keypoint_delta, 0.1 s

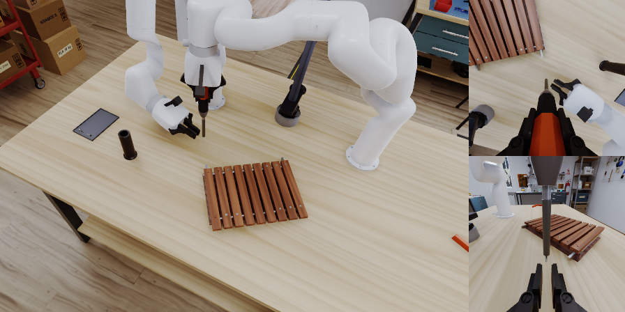R -91 803 749, 83 24 -51, -52 0 -85, 13. L -48 605 723, -1 100 2, -100 -1 3, 30. Camera 887, 6 78 62, 100 -8 0

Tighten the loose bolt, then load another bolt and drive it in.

R464485517496524506491523499 L504490493529500500468500502
